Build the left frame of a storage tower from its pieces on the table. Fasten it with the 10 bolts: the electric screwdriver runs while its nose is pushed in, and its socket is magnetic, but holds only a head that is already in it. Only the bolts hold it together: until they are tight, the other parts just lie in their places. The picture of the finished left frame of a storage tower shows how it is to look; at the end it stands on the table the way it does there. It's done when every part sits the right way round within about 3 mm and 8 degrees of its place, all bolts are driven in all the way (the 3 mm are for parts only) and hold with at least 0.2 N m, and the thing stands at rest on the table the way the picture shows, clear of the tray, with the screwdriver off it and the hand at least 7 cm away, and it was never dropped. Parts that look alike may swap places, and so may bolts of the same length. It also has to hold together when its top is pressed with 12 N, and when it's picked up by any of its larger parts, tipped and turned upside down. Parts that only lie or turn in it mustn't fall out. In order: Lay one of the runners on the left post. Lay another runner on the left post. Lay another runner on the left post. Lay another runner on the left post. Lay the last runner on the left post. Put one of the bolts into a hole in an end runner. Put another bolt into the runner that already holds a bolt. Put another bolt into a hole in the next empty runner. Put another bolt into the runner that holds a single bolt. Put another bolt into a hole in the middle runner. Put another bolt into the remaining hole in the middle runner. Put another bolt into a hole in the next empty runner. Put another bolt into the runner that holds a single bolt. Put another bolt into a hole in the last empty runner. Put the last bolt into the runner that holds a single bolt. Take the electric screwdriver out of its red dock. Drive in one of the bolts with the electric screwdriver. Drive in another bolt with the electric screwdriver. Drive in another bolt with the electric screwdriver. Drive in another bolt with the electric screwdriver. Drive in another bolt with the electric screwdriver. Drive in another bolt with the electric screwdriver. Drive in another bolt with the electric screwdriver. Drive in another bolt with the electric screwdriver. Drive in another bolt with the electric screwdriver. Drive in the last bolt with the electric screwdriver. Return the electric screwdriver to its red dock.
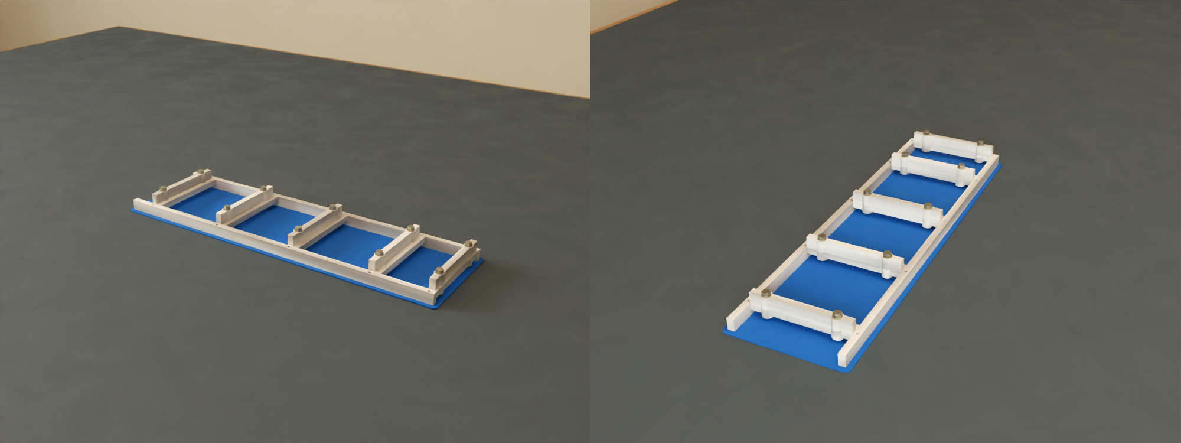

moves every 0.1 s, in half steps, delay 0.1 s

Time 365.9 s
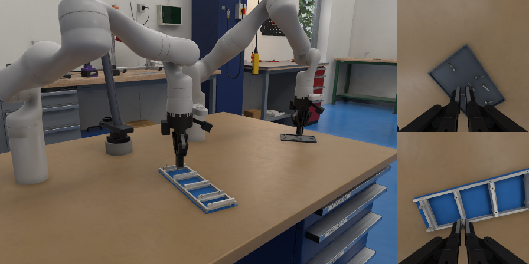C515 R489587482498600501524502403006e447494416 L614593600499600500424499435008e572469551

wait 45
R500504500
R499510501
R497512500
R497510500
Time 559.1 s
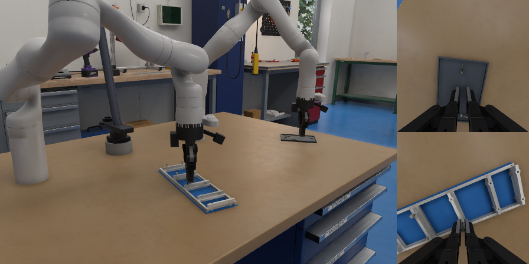C515 R498592465500600496510496401006e443490414 L615593596499600500489500401010e568455619

R500508500
R500510500
R500512500
R500514500
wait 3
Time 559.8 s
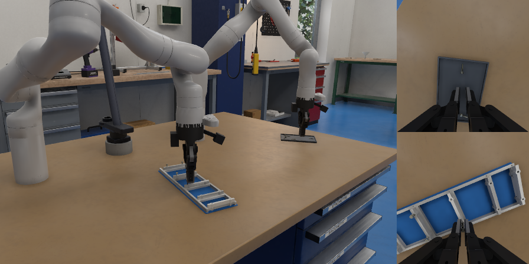C515 R498592465500600495510495401006e443490414 L615593596499600500489500401010e568455619

hold
hold
hold
hold
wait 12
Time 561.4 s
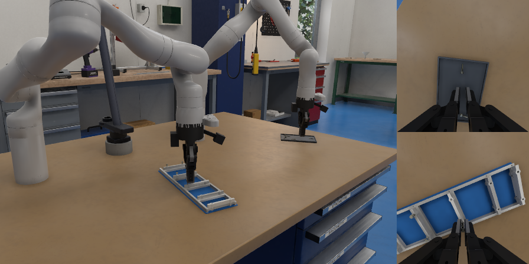C515 R498592465500600495510495401006e443490414 L615593596499600500489500401010e568455619

hold
hold
hold
hold
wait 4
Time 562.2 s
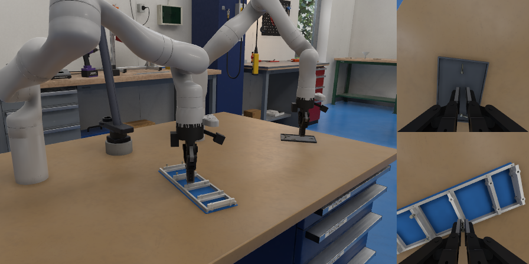C515 R498592465500600495510495401006e443490414 L615593596499600500489500401010e568455619

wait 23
R500510500
R500508500
hold
hold
R500510500
R499512499
R499514499
hold
hold
